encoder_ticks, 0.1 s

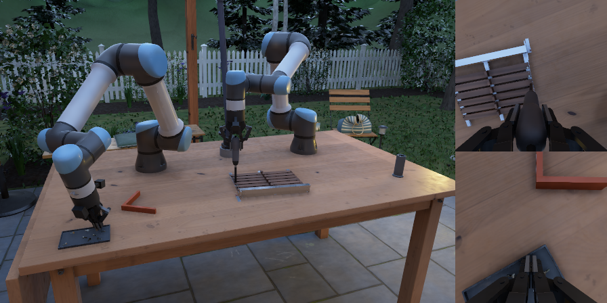R joints -37 32 94 107 93 173, 578 -654 30, -30 17 -94, 49 87 0, 2. L joints 46 18 93 112 91 27, 377 -103 184, 1 1 -100, -34 -94 -1, 34. Camera 1639 -570 612, -90 31 -32, 32 95 1
1628,2414,3122,3262,3104,4017,2,2576,2253,3112,3320,3078,2352,34

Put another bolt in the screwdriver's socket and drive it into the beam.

1628,2416,3123,3263,3103,4017,0,2575,2254,3118,3330,3077,2351,24
